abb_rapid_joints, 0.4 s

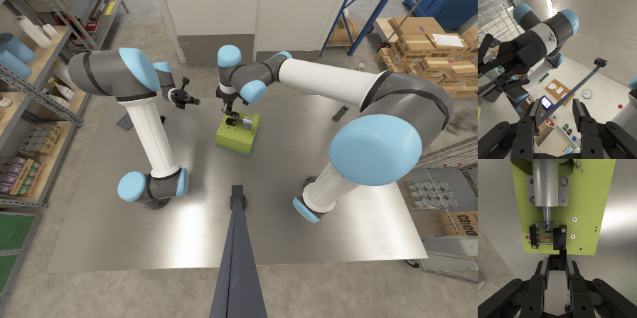R joints 38 10 101 116 90 -33, 425 30 215, 8 6 -100, -94 34 -5, 23. L joints -7 38 92 5 55 30, 432 193 277, -59 -66 46, -22 69 69, 45. Camera -102 -2 840, 39 -1 -92, -3 -100 0
T_ROB_R: MoveAbsJ [37.5,9.9,100.7,116.4,90.0,-32.7], vmax, fine, tool0;
T_ROB_R: g_MoveTo 22.7;
T_ROB_L: MoveAbsJ [-7.3,37.6,92.5,5.4,54.7,29.8], vmax, fine, tool0;
T_ROB_L: g_MoveTo 44.5;

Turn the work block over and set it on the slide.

T_ROB_R: MoveAbsJ [36.6,13.7,100.1,114.4,90.3,-32.6], vmax, fine, tool0;
T_ROB_R: g_MoveTo 0.0;
